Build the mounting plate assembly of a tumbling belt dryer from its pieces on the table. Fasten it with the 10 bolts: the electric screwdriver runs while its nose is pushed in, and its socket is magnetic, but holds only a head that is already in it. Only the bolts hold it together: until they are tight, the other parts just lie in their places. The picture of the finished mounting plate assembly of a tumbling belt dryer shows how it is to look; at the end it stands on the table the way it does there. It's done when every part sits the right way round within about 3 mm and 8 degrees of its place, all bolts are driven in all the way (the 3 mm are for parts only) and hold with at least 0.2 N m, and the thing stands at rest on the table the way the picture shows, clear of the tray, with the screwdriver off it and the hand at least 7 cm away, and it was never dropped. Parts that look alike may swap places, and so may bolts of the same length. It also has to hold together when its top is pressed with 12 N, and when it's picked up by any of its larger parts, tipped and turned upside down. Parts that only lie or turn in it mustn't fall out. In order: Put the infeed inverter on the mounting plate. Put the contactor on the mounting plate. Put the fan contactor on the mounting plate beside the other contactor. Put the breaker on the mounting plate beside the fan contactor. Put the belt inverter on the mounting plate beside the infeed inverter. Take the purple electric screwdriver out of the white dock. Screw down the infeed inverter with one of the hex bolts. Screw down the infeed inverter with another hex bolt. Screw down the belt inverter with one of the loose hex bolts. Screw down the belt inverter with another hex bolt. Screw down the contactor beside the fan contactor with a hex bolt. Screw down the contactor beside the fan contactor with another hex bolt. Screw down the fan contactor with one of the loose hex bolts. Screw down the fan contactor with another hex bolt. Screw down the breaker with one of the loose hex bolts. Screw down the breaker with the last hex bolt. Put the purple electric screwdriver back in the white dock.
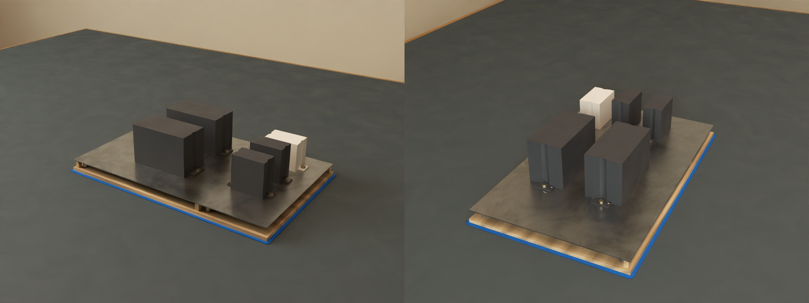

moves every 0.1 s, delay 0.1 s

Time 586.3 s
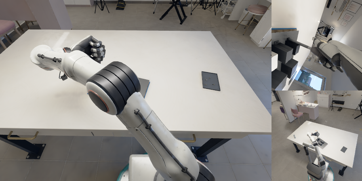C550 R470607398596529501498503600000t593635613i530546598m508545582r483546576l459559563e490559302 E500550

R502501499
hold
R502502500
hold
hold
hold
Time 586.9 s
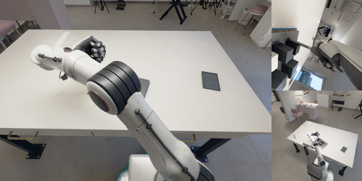C550 R470608398595530501498503600000t593635613i530545598m508545582r483546576l459559563e491558302 E500550

hold
R501502499
hold
hold
hold
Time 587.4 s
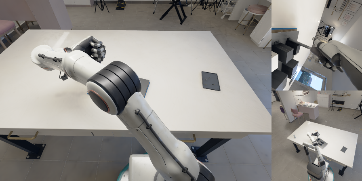C550 R470608398595530501498503600000t593635613i530545598m508545582r483546576l459559563e491558302 E500550

hold
R501502499
hold
hold
hold
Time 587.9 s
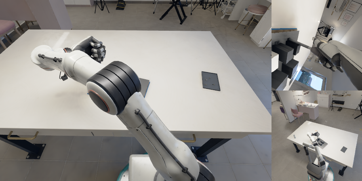C550 R470608398595530501498502600000t593635613i530545598m508545582r483546576l459559563e491558302 E500550

R501502500
hold
hold
R502502499
hold
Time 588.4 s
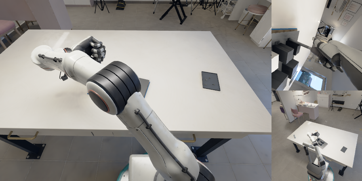C550 R470608398595530501498502600000t593635613i530545598m507545582r483546576l459559563e491558302 E500550

hold
hold
hold
hold
R501502500
